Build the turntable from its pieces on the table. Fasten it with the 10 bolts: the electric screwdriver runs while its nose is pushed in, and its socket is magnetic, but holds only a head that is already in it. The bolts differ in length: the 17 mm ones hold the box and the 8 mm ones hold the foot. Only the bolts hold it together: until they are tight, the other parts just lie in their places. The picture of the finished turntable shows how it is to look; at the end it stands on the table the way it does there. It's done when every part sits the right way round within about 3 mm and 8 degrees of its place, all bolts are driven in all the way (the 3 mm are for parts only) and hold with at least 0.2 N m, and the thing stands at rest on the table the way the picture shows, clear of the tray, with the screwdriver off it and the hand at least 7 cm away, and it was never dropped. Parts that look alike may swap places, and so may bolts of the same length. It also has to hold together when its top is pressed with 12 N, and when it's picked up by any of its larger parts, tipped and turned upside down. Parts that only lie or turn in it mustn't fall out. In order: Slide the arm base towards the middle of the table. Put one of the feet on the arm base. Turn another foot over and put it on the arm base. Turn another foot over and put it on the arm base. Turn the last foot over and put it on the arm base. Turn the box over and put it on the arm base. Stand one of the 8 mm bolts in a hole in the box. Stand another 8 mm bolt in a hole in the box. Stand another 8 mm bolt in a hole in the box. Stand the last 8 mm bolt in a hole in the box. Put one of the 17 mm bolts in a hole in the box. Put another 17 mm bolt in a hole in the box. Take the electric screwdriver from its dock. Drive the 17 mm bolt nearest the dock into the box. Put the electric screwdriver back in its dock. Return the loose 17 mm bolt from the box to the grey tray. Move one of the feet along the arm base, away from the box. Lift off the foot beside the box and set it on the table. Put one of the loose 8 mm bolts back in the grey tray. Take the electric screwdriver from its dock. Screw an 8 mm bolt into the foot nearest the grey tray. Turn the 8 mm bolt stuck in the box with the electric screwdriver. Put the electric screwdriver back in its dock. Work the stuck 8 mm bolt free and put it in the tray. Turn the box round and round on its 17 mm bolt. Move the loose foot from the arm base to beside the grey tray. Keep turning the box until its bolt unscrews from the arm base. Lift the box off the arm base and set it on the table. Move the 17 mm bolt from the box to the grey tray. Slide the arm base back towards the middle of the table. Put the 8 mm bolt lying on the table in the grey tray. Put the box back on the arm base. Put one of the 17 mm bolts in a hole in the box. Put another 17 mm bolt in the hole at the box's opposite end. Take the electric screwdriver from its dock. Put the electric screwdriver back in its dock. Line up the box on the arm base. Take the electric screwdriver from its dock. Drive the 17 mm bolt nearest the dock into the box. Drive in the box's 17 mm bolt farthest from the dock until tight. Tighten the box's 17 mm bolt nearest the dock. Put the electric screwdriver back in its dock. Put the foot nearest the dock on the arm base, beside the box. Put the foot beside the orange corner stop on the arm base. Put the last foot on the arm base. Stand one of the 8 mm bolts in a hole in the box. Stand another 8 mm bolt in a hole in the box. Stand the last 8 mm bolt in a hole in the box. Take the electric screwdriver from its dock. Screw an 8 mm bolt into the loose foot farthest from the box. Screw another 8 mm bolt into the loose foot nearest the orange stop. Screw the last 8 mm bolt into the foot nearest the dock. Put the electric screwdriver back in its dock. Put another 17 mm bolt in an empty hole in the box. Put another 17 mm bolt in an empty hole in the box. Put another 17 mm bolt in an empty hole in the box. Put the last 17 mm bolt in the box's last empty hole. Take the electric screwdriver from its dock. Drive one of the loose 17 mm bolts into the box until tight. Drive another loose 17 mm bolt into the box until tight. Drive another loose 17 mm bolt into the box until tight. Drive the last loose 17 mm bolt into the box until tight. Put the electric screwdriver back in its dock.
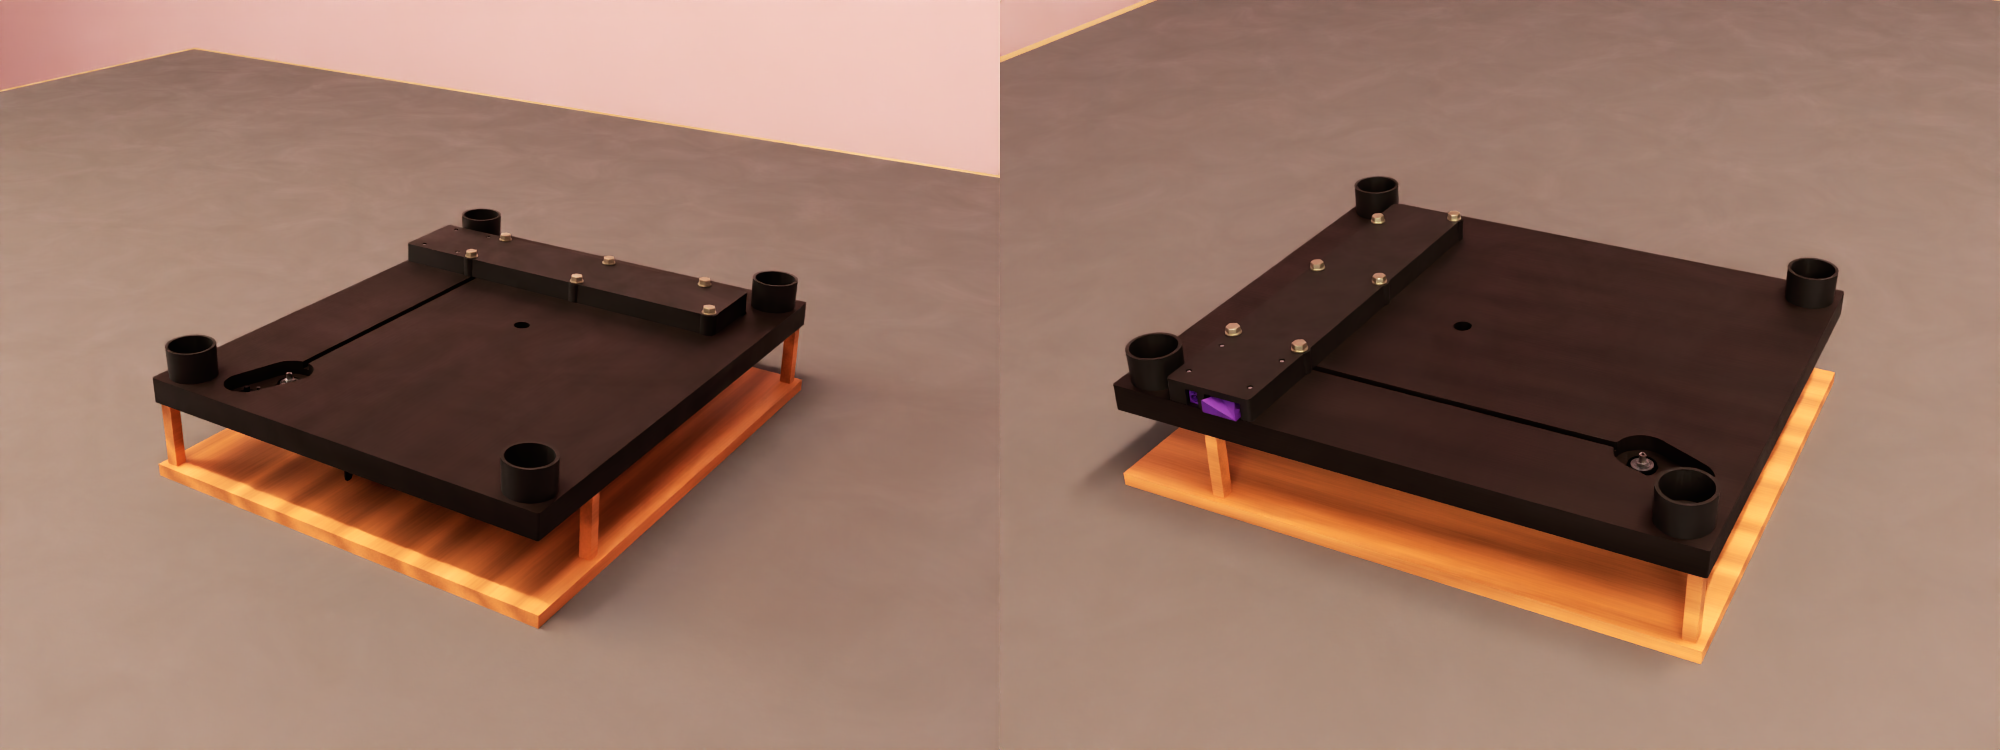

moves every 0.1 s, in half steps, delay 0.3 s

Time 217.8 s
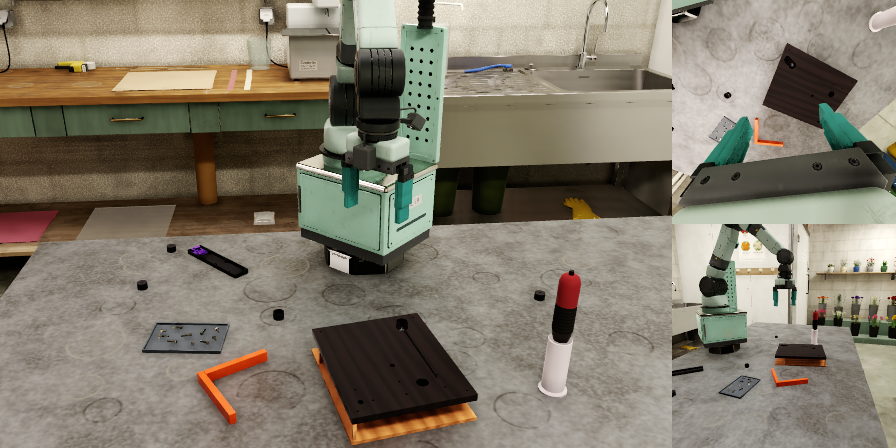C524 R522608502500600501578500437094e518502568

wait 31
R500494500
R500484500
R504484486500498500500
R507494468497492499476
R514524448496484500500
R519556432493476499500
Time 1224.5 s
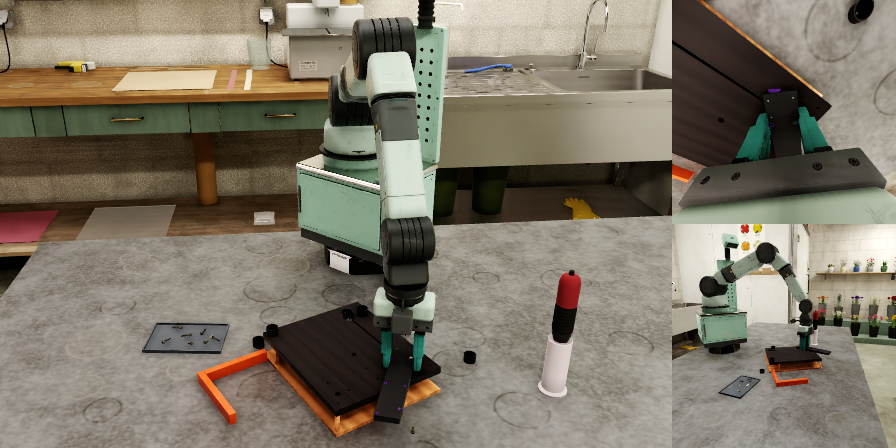C524 R533667477501600501598499481041e525544526

hold
hold
hold
hold
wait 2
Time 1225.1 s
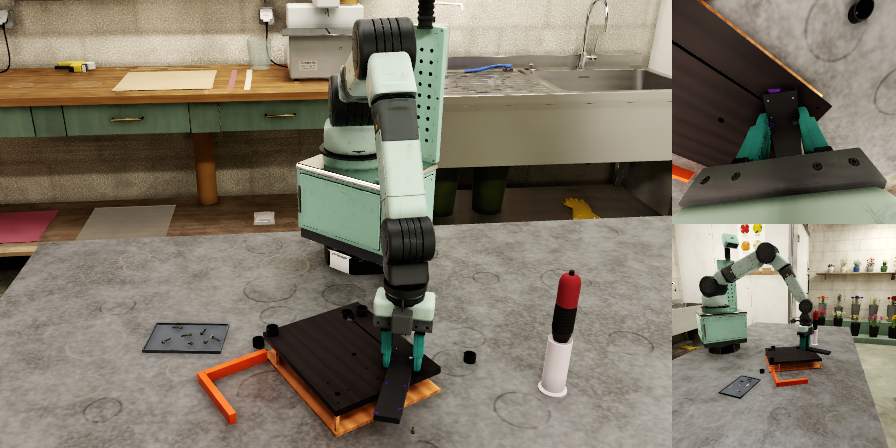C524 R533667476501600501598499481041e525544526

hold
hold
hold
hold
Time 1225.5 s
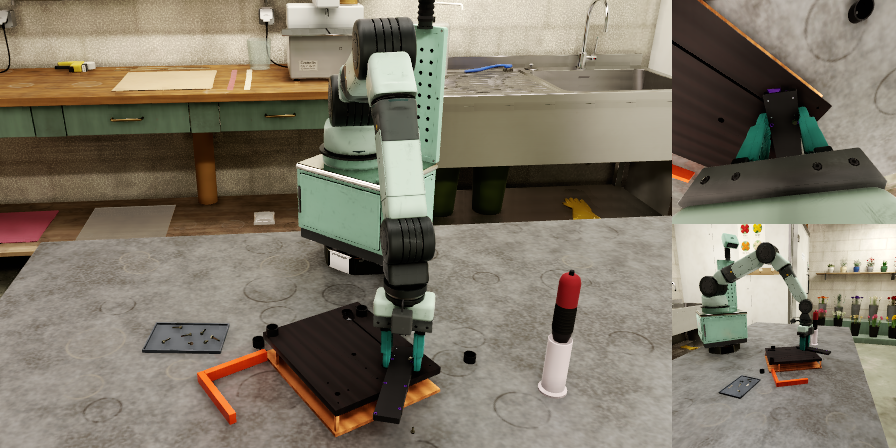C524 R533667476501600501598499481041e525544526

hold
hold
hold
hold
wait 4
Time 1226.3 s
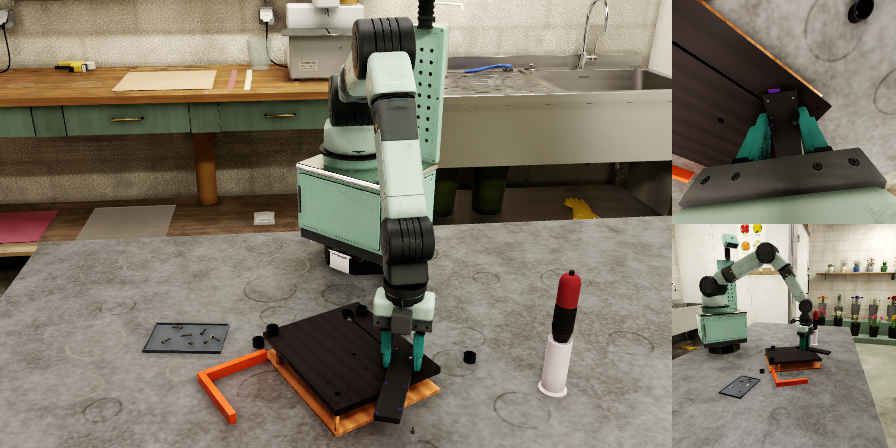C524 R533667476501600500598499481041e525544526

hold
hold
hold
hold
hold
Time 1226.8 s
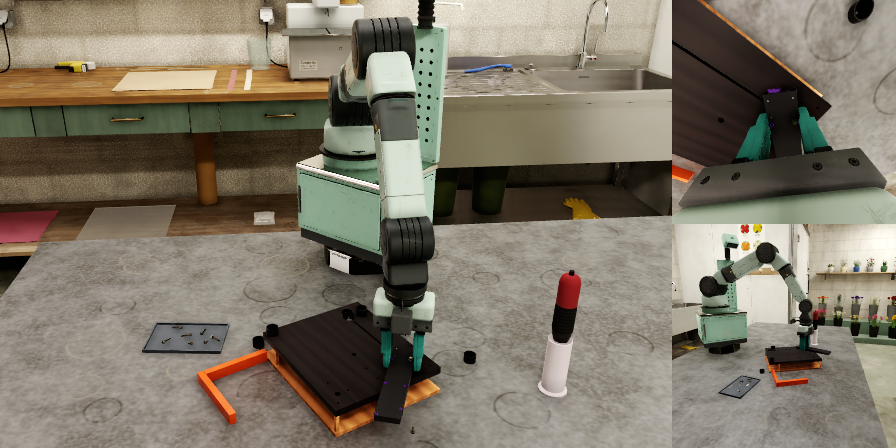C524 R533667476501600500598499481041e525544526

hold
hold
hold
R500500500501498502500
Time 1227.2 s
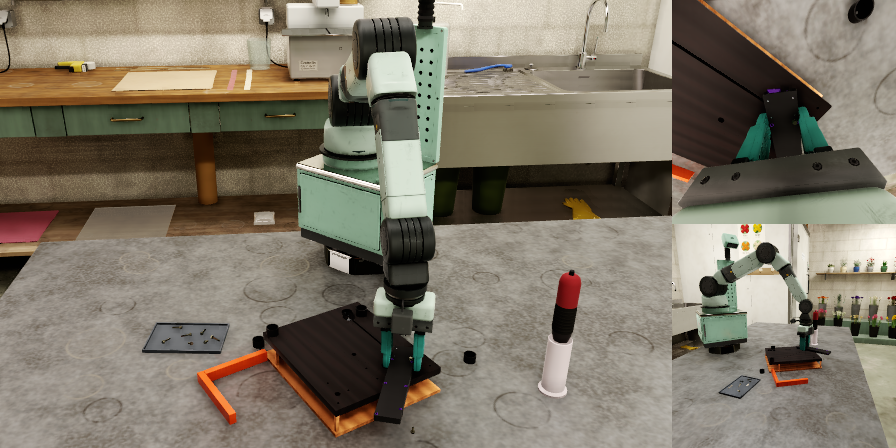C524 R533667476501600501598499481041e525544526

R500500500501494502500
R500500500501492502500
R500500500499488503500
R499500498499486503500
R499500498499484503500
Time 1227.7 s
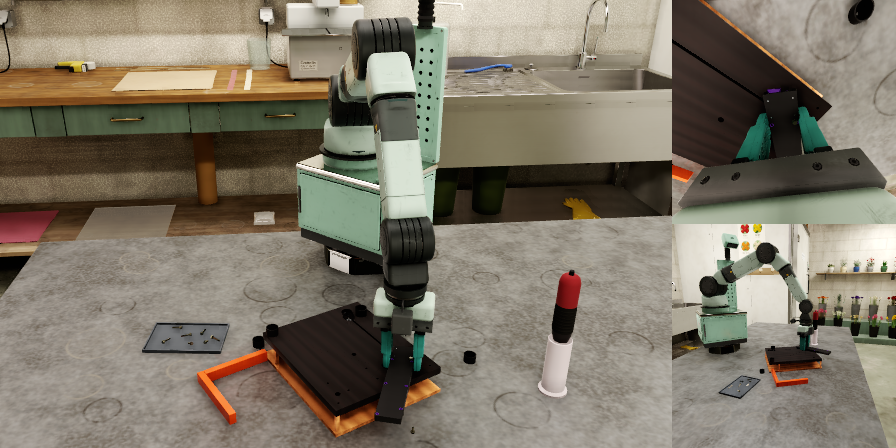C524 R533667477501600501598499482041e525544526

R498500497499484503500
R498500497499484503500
R498500497499482503500
R496500497498482501500
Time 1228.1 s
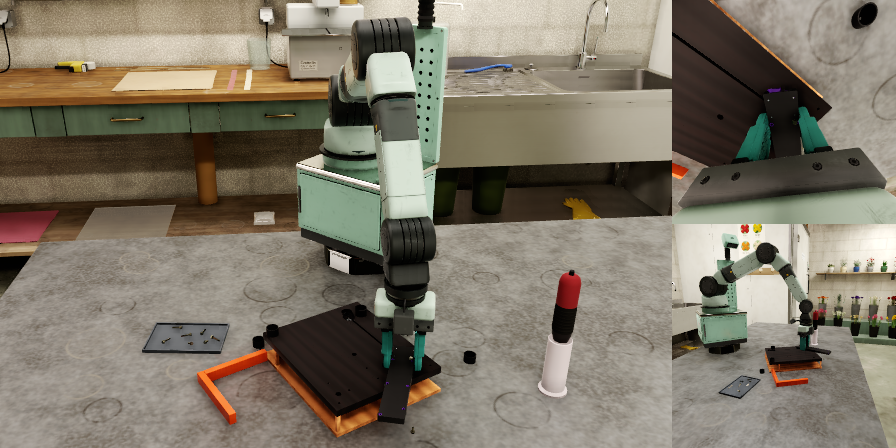C524 R534667476501600501599500488041e524544526

R496500497499480503500
R496500497499480503500
R496500497499480503500
R495500496499482503500
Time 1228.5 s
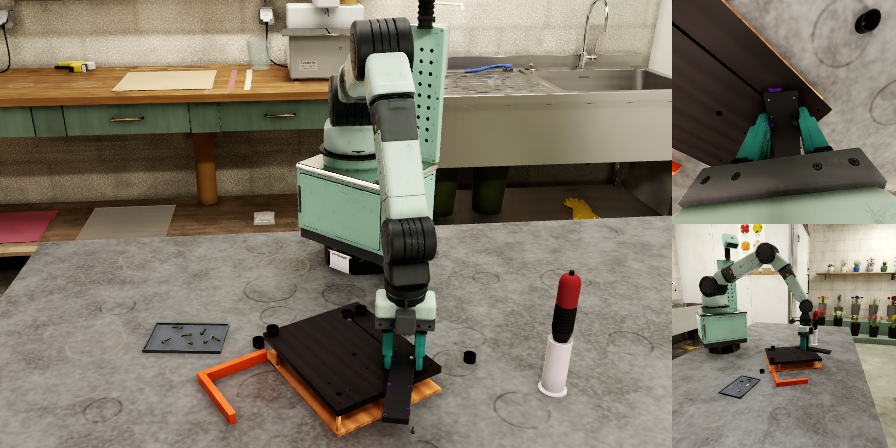C524 R534667476501600501600499495041e524545526

R495500496499480503500
R495500496498480501500
R495502496498480501500
R495502496499482503500
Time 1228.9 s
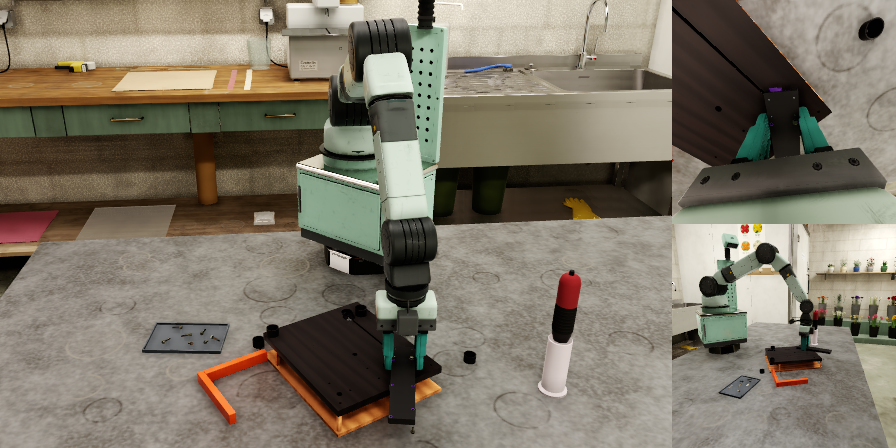C524 R534667476501600501600499502041e523545526

R494502497499482503500
R494502497497484502500
R494502497498484501500
hold
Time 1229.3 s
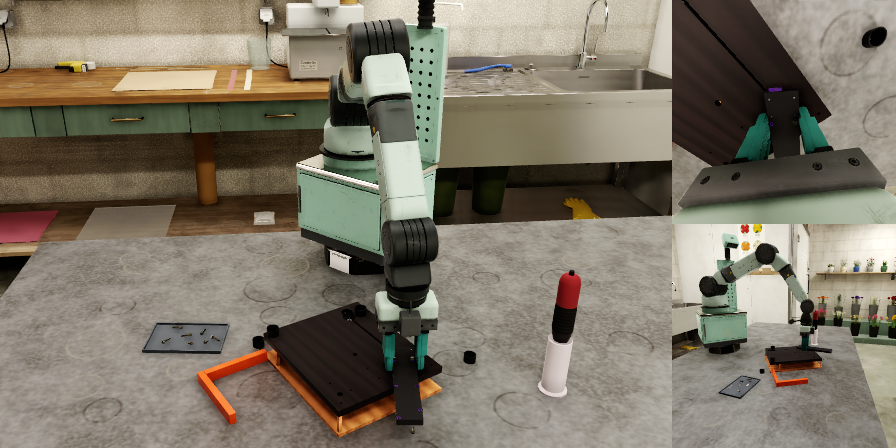C524 R534667476501600502600499509041e522545525

hold
hold
hold
R495502498499494503500
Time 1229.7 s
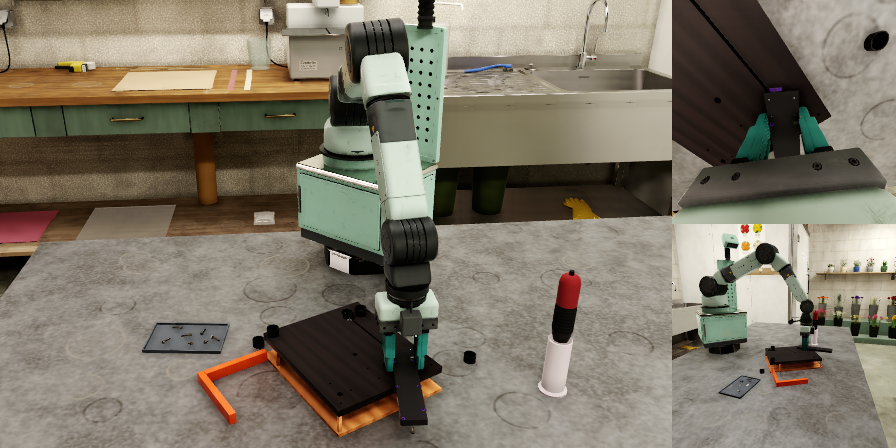C524 R534667476501600501599499513041e522545525

hold
hold
hold
hold
hold
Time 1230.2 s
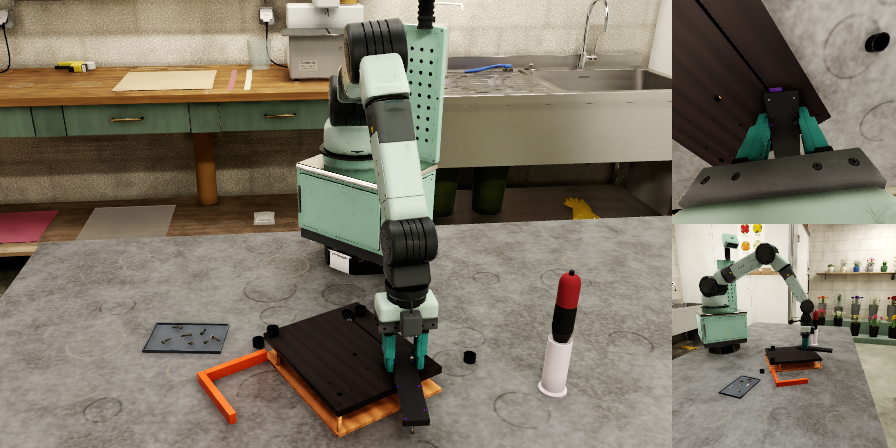C524 R534667476501600501599499514041e522545525

hold
hold
hold
hold
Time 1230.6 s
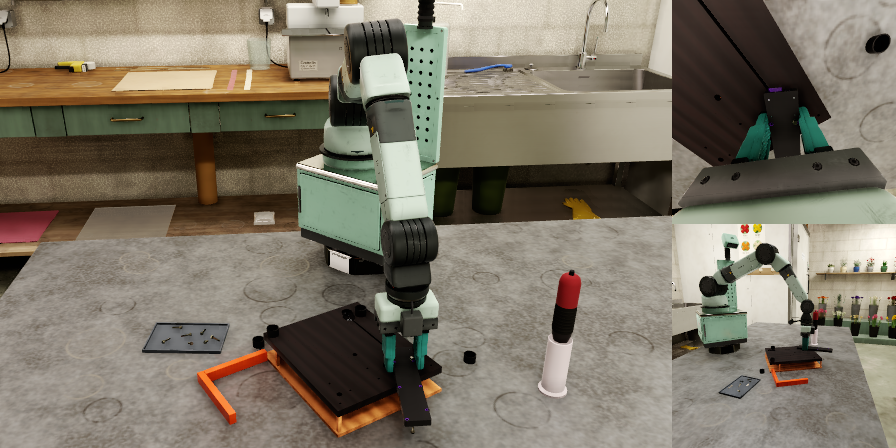C524 R534667476501600502599499515041e522545525

hold
hold
hold
hold
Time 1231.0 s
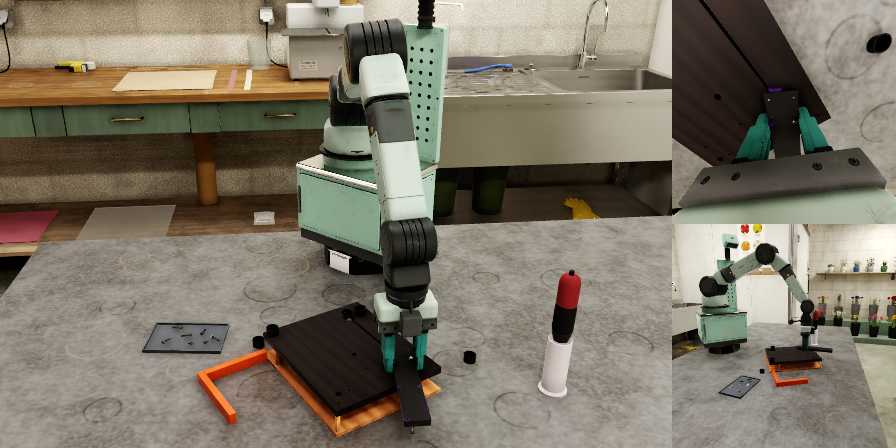C524 R534667475501600501599499515041e521545525

hold
hold
hold
hold
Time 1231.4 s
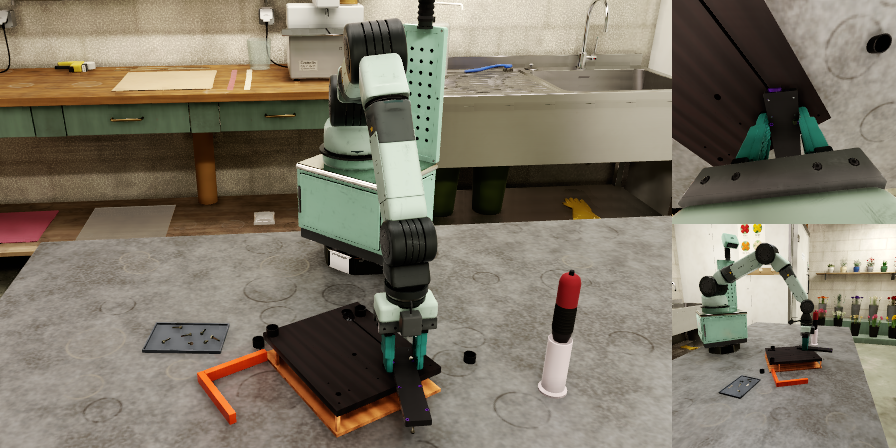C524 R534667475501600501599499515041e521545525

hold
hold
hold
hold
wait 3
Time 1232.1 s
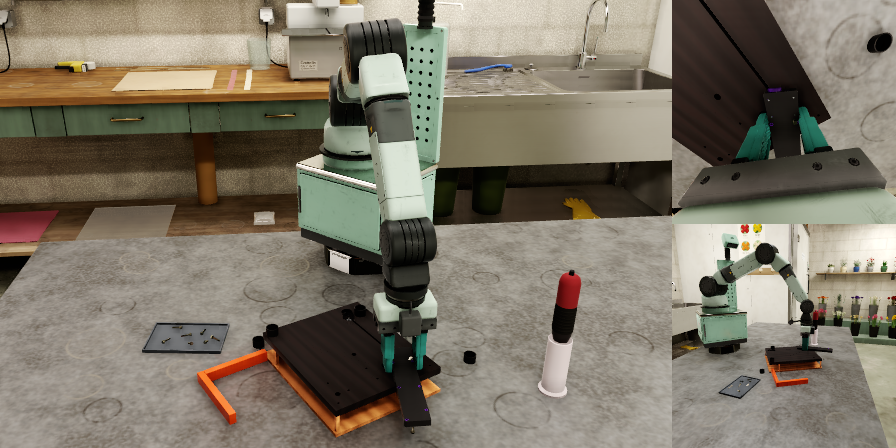C524 R534667475501600501599499515041e521545525

hold
hold
hold
hold
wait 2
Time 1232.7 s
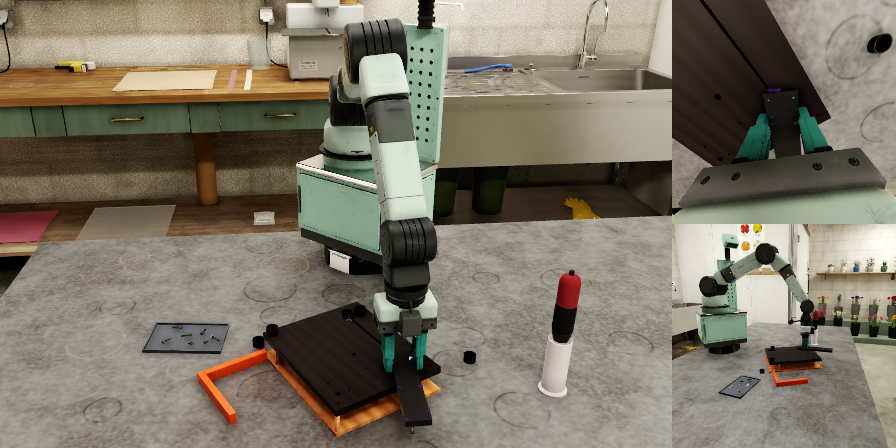C524 R534667475501600501599499515041e521545525

hold
hold
hold
R497502499499496503500
R497502499499490503500
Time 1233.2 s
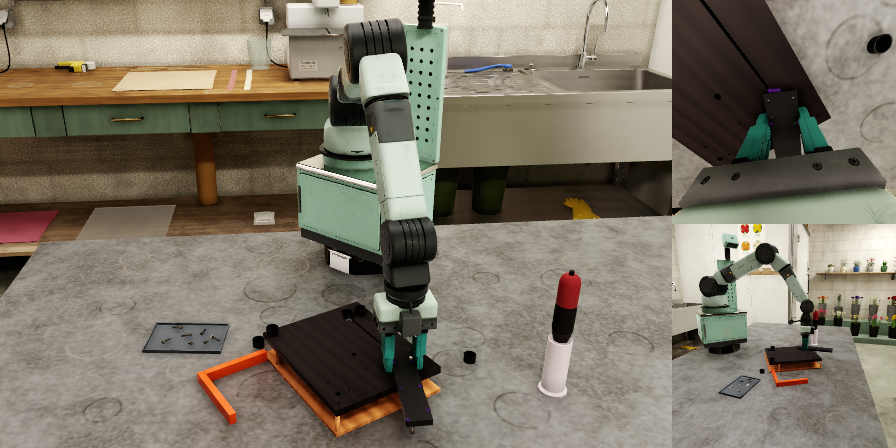C524 R534667476501600501599499515041e521545525

R499500498499484503500
R499500498499482503500
R498500497500480500500
R498500497498478501500
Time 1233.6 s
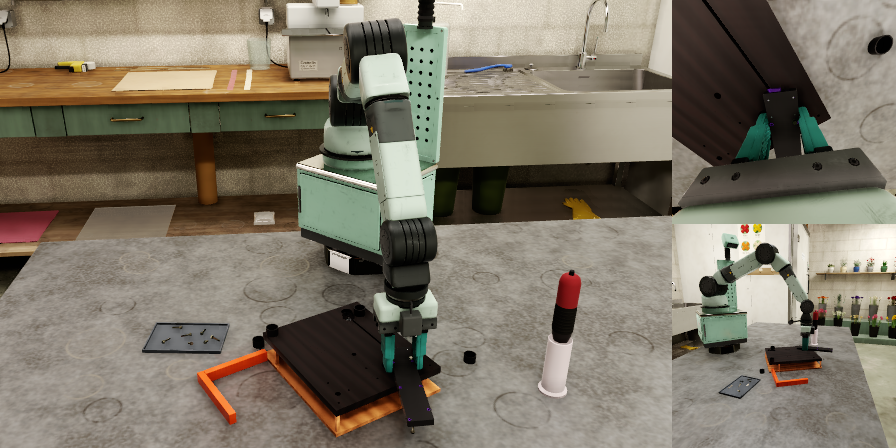C524 R534667476500600501598499518041e521545525

R498500497499478503500
R498500497499478503500
R497500495499476503500
R497500495498478501500
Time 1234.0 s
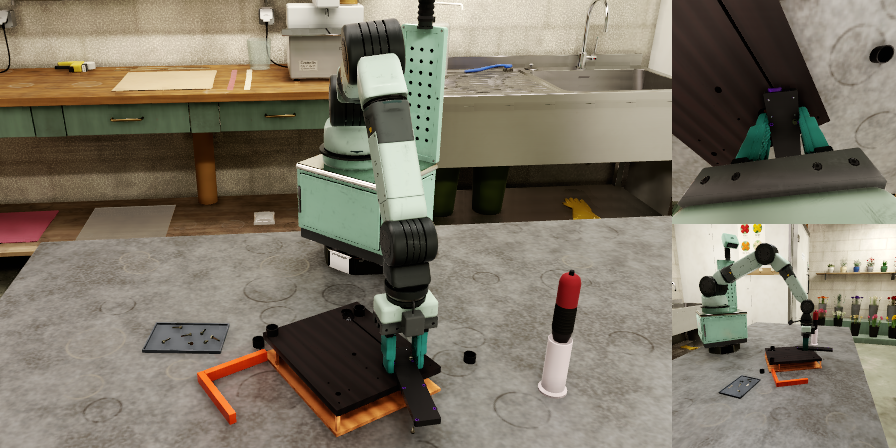C524 R534667475501600501596499527041e520545525

R497500495498478501500
R497500495498478501500
R497502495499478503500
R498500497499476503500
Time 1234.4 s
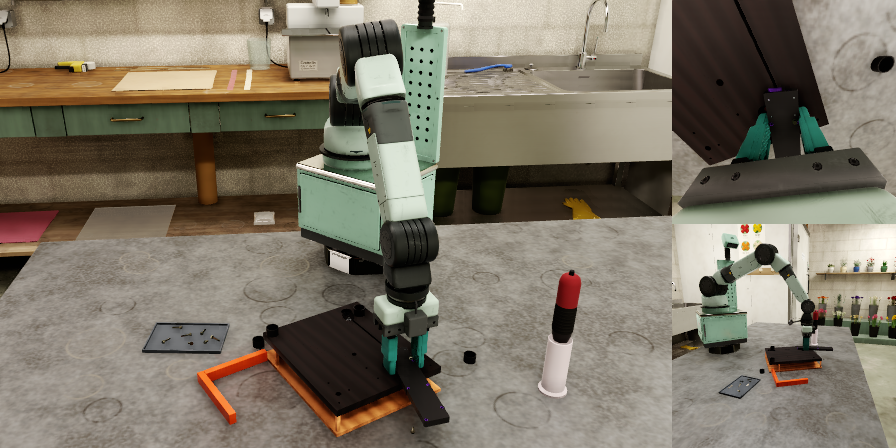C524 R534667475501600502593499537041e519546525

R496500497498482501500
R496500497498486501500
hold
hold
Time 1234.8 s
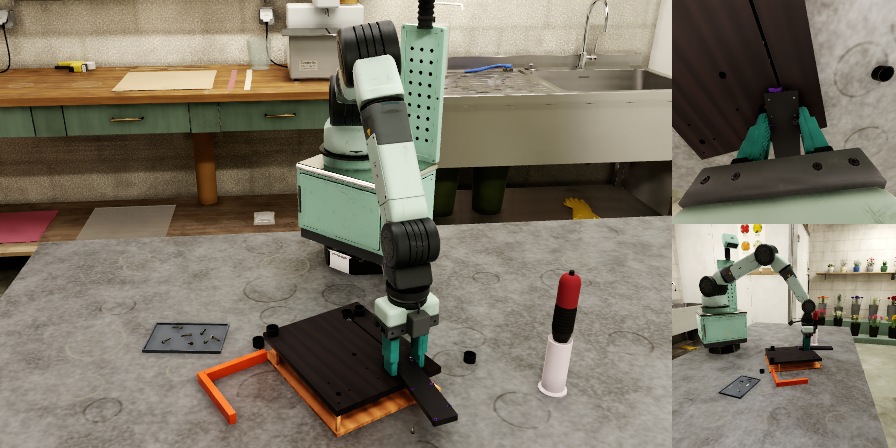C524 R534667475501600502590499544041e518546525

hold
hold
hold
hold
